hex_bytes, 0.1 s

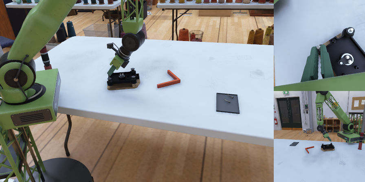R -180 566 1108, -58 79 19, 30 -1 96, 8. Base. Camera 653, -3 52 85, 100 7 0

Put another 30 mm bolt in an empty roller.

800800800800800800FFC800800800
